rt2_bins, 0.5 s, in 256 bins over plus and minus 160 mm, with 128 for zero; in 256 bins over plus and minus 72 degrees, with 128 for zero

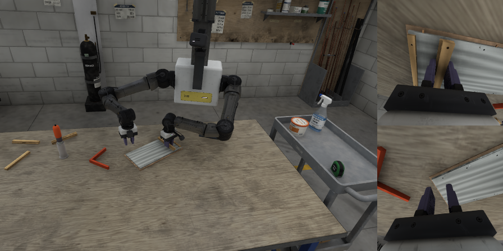R 446 -370 96, 1 -1 -100, -52 85 -1, 28. L 354 -146 35, 1 0 -100, 73 -68 1, 21. Base. Camera 1576 2 969, -84 -2 -54, -7 100 6

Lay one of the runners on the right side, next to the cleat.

0 128 128 128 128 128 128 180 128 128 122 129 129 128 157 128 128 128
